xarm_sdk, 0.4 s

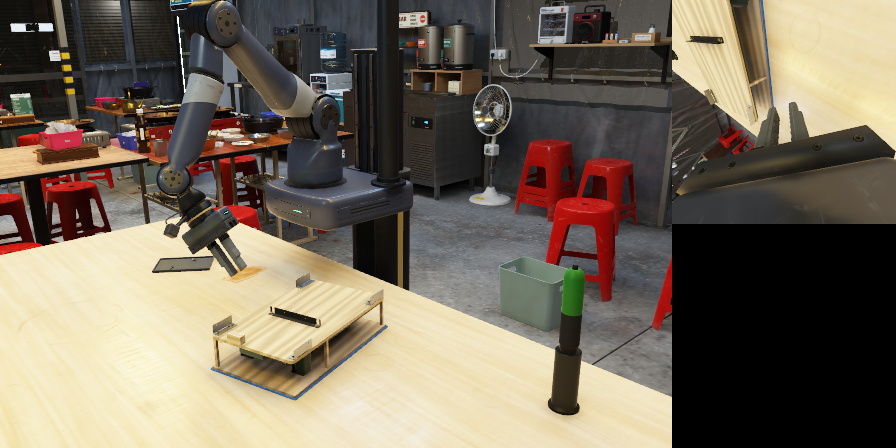R 401 177 870, -32 46 -82, 49 -66 -57, 17. Base. Camera 977 1285 1332, -58 -76 -29, -79 61 -3
arm.set_servo_cartesian([400.6, 177.2, 870.2, -145.5, -0.8, 36.2])
arm.set_gripper_position(131)
base.move(0.0, 0.0, 0.0)

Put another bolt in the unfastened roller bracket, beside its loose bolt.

arm.set_servo_cartesian([380.8, 85.4, 872.8, -140.4, 14.3, 20.4])
base.move(0.1, -0.2, 0.0)
